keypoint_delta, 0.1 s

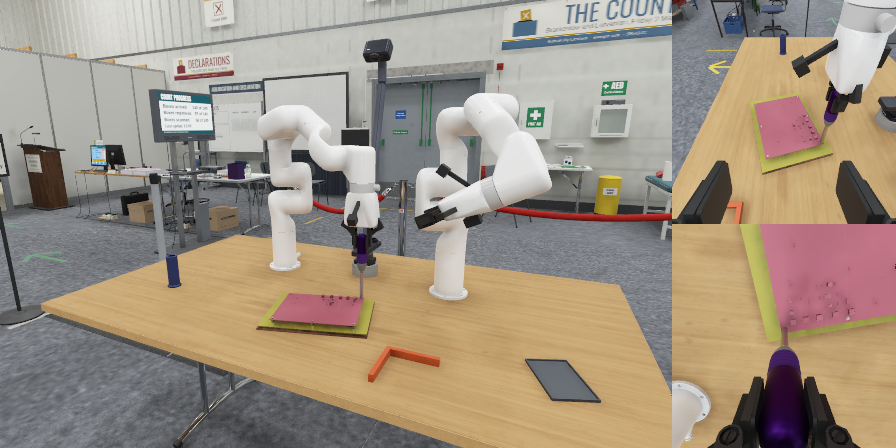R 76 331 1184, 0 100 -2, -93 0 36, 31. L 223 216 976, -81 43 40, 45 0 89, 80. Camera 547, 0 23 97, 100 1 0

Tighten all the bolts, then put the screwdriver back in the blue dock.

R499501500471500511529500489 L500500500500500500500500500
